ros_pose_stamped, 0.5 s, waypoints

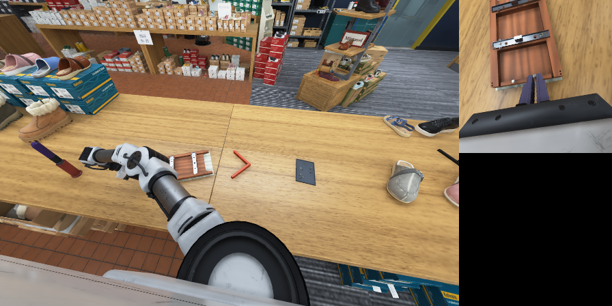R 594 481 48, 24 -60 -76, -92 -40 2, 6. Base. Head 9 50. Camera 246 12 696, 64 10 -77, 16 -99 0
pose: {position: {x: 0.5945, y: 0.4808, z: 0.0481}, orientation: {x: 0.787, y: -0.511, z: 0.283, w: 0.197}}
gripper: {position: 0.0061}
base: {forward: 0.0000, left: 0.0000, turn_left: 0.000}
head: {pan: 0.156, tilt: 0.871}

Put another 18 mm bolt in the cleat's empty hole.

pose: {position: {x: 0.5935, y: 0.4797, z: 0.0461}, orientation: {x: 0.787, y: -0.511, z: 0.283, w: 0.197}}
gripper: {position: 0.0002}
base: {forward: 0.0000, left: 0.0002, turn_left: 0.000}
